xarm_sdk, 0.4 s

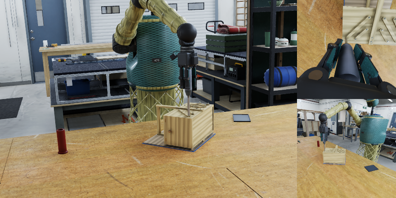R 906 108 314, 0 0 -100, -69 72 0, 32. Base. Camera 2517 -99 626, -97 1 -22, 3 100 -5
arm.set_servo_cartesian([905.5, 107.9, 314.1, -180.0, 0.1, -136.0])
arm.set_gripper_position(240)
base.move(0.0, 0.0, 0.0)

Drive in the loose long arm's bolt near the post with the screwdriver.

arm.set_servo_cartesian([901.4, 107.8, 322.8, -180.1, -0.1, -136.0])
arm.set_gripper_position(173)
